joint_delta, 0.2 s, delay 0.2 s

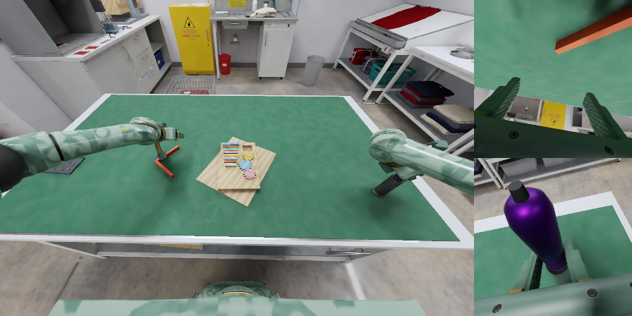R joints 64 66 -73 93 75 -126 -18, 465 -575 140, 1 -78 -63, -100 -1 0, 31. L joints 85 42 -103 77 53 -44 -104, 689 296 103, 70 0 -71, 0 100 0, 91. Torso joints 308. Base. Head 0 50. Camera 155 0 579, 65 0 -76, 0 -100 0

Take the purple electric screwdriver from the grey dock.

R512508509513521476502470 L500501500500502500499500
